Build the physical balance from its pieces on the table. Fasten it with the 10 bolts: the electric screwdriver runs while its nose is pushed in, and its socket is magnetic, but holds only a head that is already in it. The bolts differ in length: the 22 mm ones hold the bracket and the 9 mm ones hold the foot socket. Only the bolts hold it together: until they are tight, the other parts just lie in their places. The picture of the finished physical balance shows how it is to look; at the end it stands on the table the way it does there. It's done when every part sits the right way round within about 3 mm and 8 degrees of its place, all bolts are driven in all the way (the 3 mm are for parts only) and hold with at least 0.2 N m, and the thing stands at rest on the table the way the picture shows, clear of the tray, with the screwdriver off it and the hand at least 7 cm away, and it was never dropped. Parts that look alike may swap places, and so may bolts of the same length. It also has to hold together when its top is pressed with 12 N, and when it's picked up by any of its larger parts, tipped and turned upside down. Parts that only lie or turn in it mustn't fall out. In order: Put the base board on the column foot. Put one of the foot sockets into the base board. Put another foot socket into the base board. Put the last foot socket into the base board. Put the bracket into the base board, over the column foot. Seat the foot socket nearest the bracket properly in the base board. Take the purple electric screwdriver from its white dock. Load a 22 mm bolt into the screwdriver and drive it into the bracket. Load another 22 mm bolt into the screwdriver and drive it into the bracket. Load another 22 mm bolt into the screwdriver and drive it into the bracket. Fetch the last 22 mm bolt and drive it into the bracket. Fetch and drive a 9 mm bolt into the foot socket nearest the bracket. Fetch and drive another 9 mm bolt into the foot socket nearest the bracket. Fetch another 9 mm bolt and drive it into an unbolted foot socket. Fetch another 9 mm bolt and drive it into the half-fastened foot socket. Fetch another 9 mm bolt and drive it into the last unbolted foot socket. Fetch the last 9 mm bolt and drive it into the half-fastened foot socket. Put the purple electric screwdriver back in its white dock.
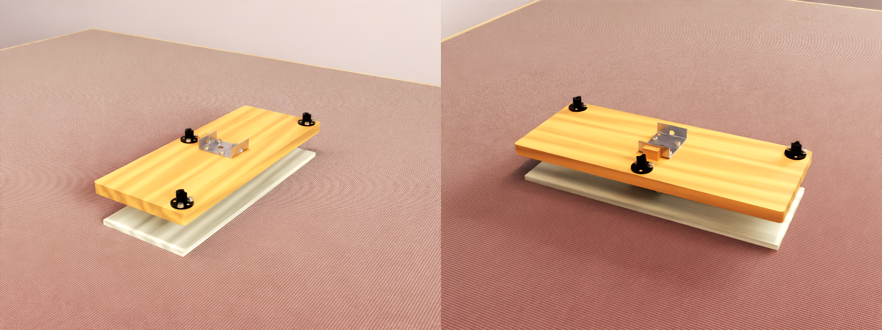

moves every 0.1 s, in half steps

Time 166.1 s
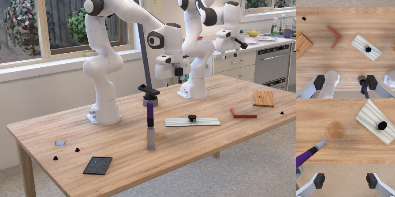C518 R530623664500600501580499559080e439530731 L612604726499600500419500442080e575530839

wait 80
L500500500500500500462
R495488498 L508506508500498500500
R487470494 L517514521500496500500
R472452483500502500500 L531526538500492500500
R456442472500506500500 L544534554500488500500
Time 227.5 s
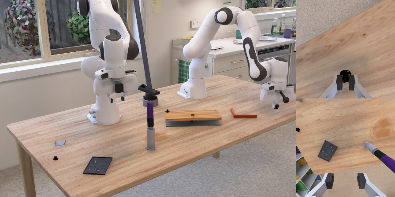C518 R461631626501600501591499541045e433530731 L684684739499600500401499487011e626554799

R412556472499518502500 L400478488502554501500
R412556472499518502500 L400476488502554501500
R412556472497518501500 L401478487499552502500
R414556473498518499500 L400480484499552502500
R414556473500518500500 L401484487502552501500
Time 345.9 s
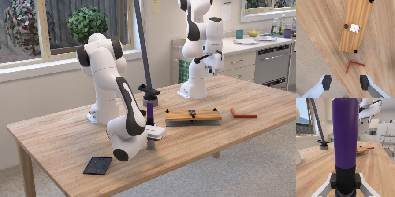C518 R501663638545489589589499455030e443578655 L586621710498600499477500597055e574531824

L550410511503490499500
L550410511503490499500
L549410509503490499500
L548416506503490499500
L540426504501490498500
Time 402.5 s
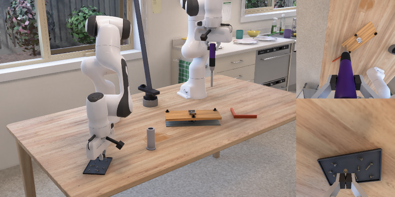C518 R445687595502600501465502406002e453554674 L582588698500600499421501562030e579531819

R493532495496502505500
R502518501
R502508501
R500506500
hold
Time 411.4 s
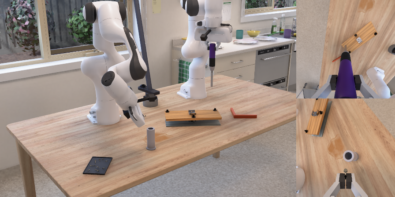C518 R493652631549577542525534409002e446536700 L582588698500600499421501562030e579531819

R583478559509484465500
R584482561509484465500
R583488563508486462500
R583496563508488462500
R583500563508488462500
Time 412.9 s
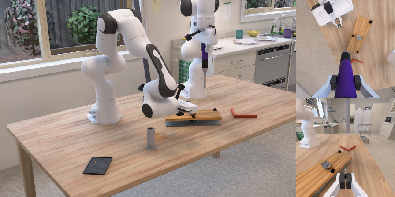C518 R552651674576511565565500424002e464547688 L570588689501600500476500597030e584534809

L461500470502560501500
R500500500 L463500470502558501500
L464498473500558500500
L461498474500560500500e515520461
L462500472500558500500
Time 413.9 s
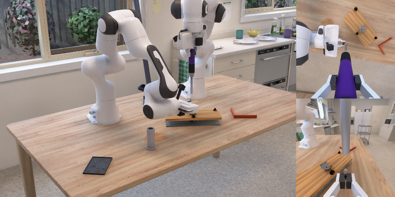C518 R552651675576509565565499424002e464547688 L552591676501600501568499573030e589544790

L495518496
L498512499
L500504500
hold
hold
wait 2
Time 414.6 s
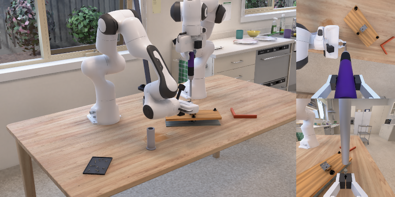C518 R552651675576509565565499424002e464547688 L551594675501600501569499572030e589545789

L500500500500502500500
L500506500
L500512500
L500516500
L498514499
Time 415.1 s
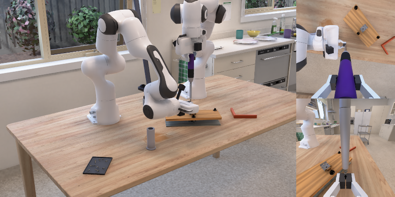C518 R552651675576509565565499424002e464547688 L551597675501600501570499571030e590545789

L498512499
L500508500
L503502497
L506500496
L504500502
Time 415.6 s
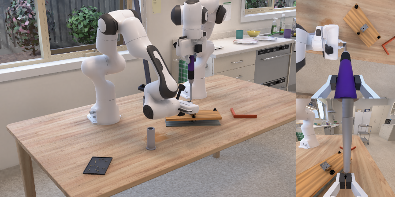C518 R552651675576509565565499424002e464547688 L552598675500600501570499571030e590545788

L499500508
L494500504
L493502495
L500502496
L507502499
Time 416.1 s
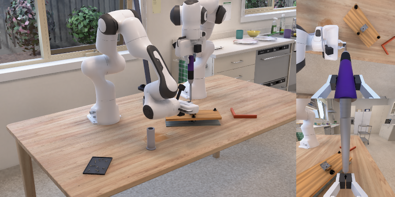C518 R552651675576509565565499424002e464547688 L551598675501600502570498571030e590546788

L505500504
L497500507
L493500501
L497502492
L503502493
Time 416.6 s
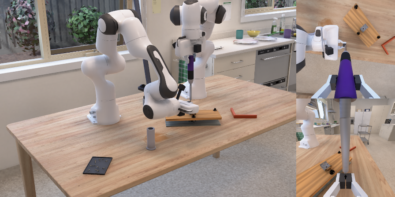C518 R552651675576509565565499424002e464547688 L551598675502600501570498571030e589545788

L503502499
L500500504
hold
hold
hold
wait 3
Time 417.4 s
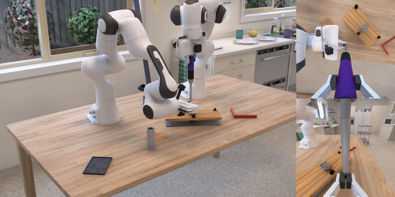C518 R552651675576509565565499424002e464547688 L551598675501600501570499571030e590545789

L501500498500496500500
L501500498500462500500
L500500500499418502500
L500500500500394500500
L498500499500390500500
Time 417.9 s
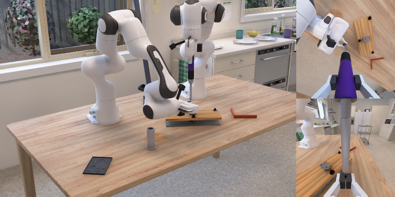C518 R552651675576509565565499424001e464547688 L551598675500600501516499599030e588544790

L498500499500390500500
L498500499500390500500
L498500499500390500500
L500496500500392500500
L500498500500426500500
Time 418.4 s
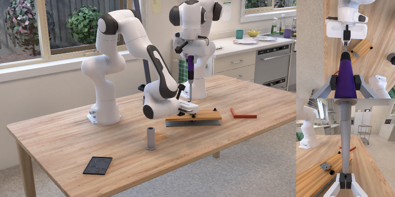C518 R552651675576509565565499424001e464547688 L551599675500600501425499566030e584543791

hold
R500500500
hold
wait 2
L500498500499498502500
hold
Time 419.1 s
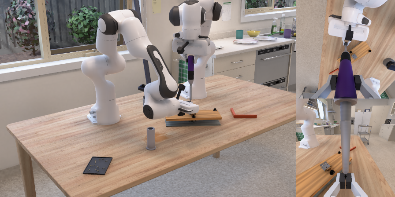C518 R552651675576509565565499424001e464547688 L551599675500600501422499562030e584543791

hold
R502500501500500500515
R502500501500500500509
hold
hold
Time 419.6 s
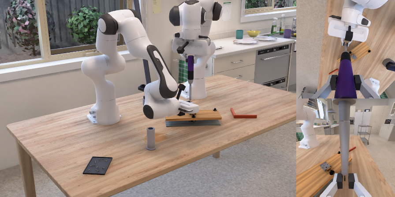C518 R553651675576509565565499424010e464547688 L551599675499600500422499562030e584543791

hold
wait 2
R495502496
R489504491
R486506487
R488504488
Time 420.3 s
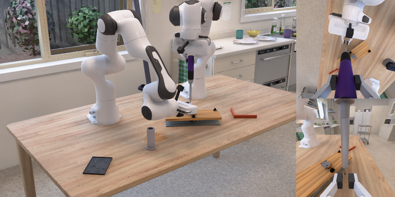C518 R550652673576509565565499424010e464547687 L551599675499600500422499562030e584543791

R492502494
R496502498
hold
R500500500
hold
hold
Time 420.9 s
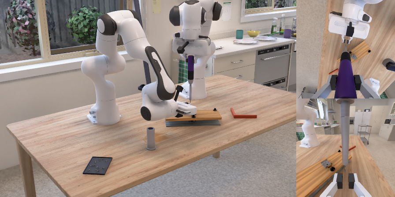C518 R550652672576509565565499424010e463548687 L551599675499600500422499562030e584543791

hold
hold
hold
hold
hold
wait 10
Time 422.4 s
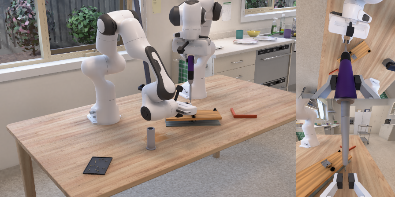C518 R550652672576509565565499424010e463548687 L551599675499600500422499562030e584543791

hold
hold
hold
hold
hold
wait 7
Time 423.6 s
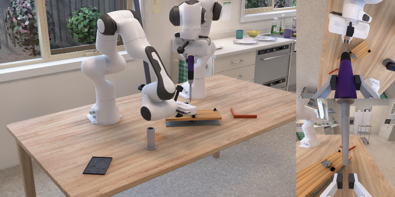C518 R550652672576509565565499424010e463548687 L551599675499600500422499562030e584543791

hold
hold
hold
hold
hold
hold
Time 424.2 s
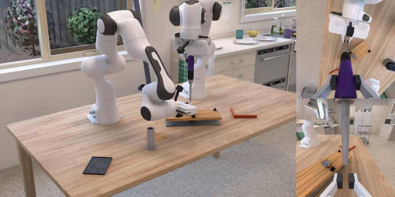C518 R550652672576509565565499424010e463548687 L551599675499600500422499562030e584543791

hold
hold
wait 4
R498500499 L501500503
R485498489497500501500 L502504514501504498500
R467496475495500502500 L503508532500510500500
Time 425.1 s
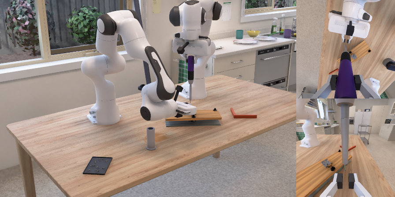C518 R548652672576510565565499424010e463547687 L551599676499600501422499563030e584542792

R446494459485498504500 L505520557500518500500
R429494449473496508503 L508534576500526500500
R416490443465496511500 L507544588500530500500
R410492441462494512500 L507546593500530500500
R408492442462492512496 L508548595501530498500
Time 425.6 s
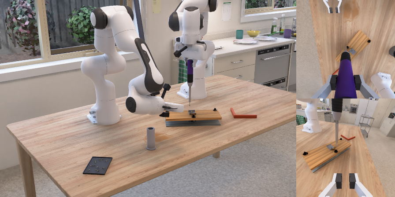C518 R530650659573530562568485428013e455541692 L553609695499600500439499579030e579533811

R407492443462490512500 L509548594501532498500
R405492443463490514500 L509546587501530498500
R404496444463490514500 L512544577503526499500
R407502443463488514500 L507538553503520499500
R409508440465486515500 L504532530502514501500
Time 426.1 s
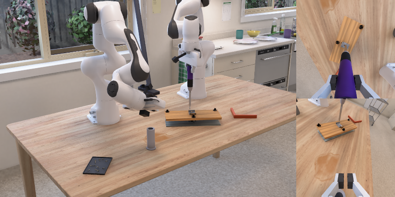C518 R505649644563557553576471442006e447536700 L555621716499600501461499592030e571531829

R411516439465486515500 L501524512500508500500
R409524440465486515500 L501518503
R411534443466484518500 L500510500
R413540444468482518500 L500504500
R417544446468482518500
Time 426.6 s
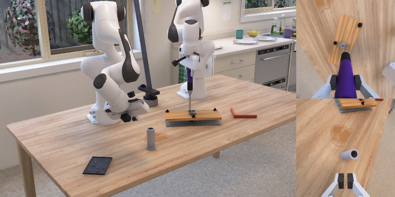C518 R483654630548577541586467461006e444536698 L556626718499600501465499594030e571531829

R415548445468482518500
R418552448470482519500
R418558448471482522500
R420556449471480522500
R420556449471478522500
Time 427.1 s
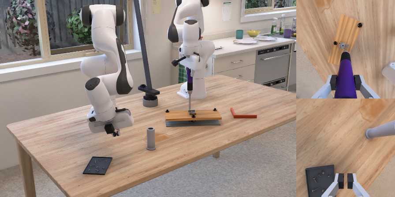C518 R459669615526594523596476487006e444540690 L555626718499600501465499594030e571531829

R419556446471480522500
R418558448472480523500
R424556453477480523500
R437552459480482522500
R462544472485488515500
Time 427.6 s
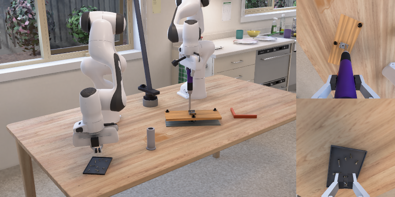C518 R439683602505600505599495509006e445548679 L555626718499600501465499594030e571531829

R482536486490494509500
R494530493
R498526499497500503500
hold
R502504501
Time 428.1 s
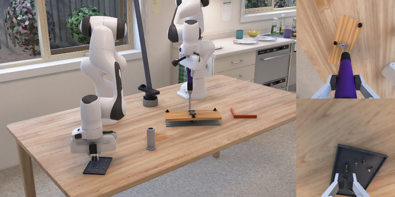C518 R437690600501600500599499512006e446553674 L555626718499600501465499594030e571531829

hold
hold
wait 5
R500502500
R500508500 L500502500
R502514501 L500508500
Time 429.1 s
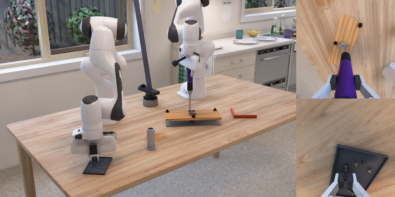C518 R437691600500600500599500512006e447553674 L555627718499600501465499594030e571531829

R502512501 L500510500
R500506500 L501506498
R498504499 L500504500
L500504500
R500504500
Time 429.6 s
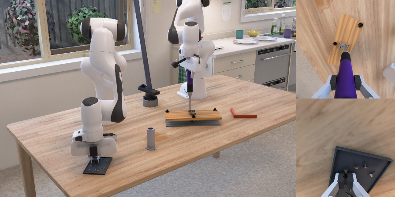C518 R437693600501600500599499512006e447554672 L556629718499600501465499594030e572531827

R500504500
R500504500
hold
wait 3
R500500500500498500494
L500500500
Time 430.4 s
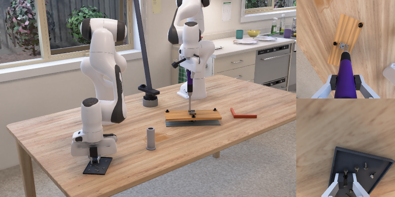C518 R437694600501600500599499512006e447555672 L555629718499600501465499594030e572531827

R500500500500500500500 L498502499
L498504499
L500504500
hold
hold
